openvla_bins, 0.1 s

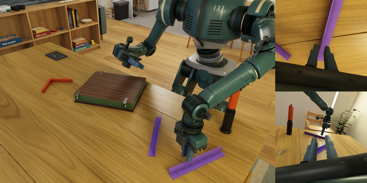R 7 -118 1055, 49 46 -74, -75 -20 -63, 20. L 170 223 796, 0 85 53, 46 47 -76, 15. Base. Camera 661, 0 -85 -52

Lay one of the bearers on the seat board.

128 128 128 128 128 128 47 133 131 133 128 128 128 35 128 128 128
